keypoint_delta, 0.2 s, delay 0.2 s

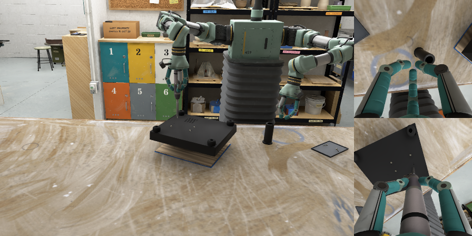R 8 370 1264, -1 100 -1, -19 1 98, 23, tips 0 -19 146, 18 11 146, -17 9 146. L 506 501 1279, -21 97 -15, -81 -25 -54, 12, tips 0 14 147, 12 -7 147, -12 -7 147. Base. Camera 641, 0 38 93, 100 -1 0

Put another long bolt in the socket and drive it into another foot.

R498509500494500503496500494t501529482i462480467m538479466 L542511487521500478497501509t500500500i500500500m500500500 B500500500
